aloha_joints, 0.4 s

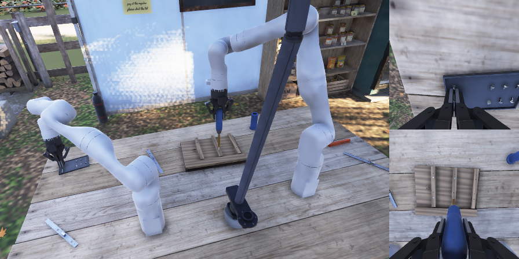R joints 20 22 -29 93 12 68 -53, 387 -52 1011, 0 -1 -100, -3 -100 1, 32. L joints -42 76 -20 28 27 91 27, 541 762 790, -26 -2 -97, 10 -100 0, 2. Camera -545 268 1596, 81 -17 -56, -24 -97 -5
[-0.737, 1.321, -0.350, 0.492, 0.467, 1.590, 0.463, 0.02, 0.353, 0.389, -0.503, 1.618, 0.209, 1.191, -0.929, 0.37]

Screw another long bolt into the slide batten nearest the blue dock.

[-0.734, 1.317, -0.350, 0.483, 0.465, 1.603, 0.466, 0.00, 0.354, 0.392, -0.501, 1.622, 0.210, 1.184, -0.930, 0.26]
